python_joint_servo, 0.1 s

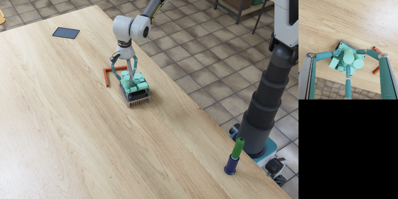R joints 59 54 -73 90 72 -83 135, 581 -386 141, -2 -1 -100, -18 -98 1, 57, tips 0 -35 200, 31 18 200, -30 17 199. Torso joints 488. Base. Camera 1096 591 1141, -38 -58 -72, -84 54 1
arm.servo_j([1.034, 0.947, -1.273, 1.570, 1.265, -1.442, 2.357])
arm.gripper.move(0.057)
arm.move_thumb(0.000, -0.035, 0.200)
arm.move_index(0.031, 0.018, 0.200)
arm.move_middle(-0.030, 0.017, 0.199)
torso.move(0.488)
base.move(0.000, 0.000, 0.000)

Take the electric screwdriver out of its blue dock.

arm.servo_j([1.063, 0.963, -1.255, 1.624, 1.285, -1.495, 2.369])
arm.gripper.move(0.062)
arm.move_thumb(0.000, -0.038, 0.200)
arm.move_index(0.033, 0.019, 0.200)
arm.move_middle(-0.033, 0.019, 0.199)
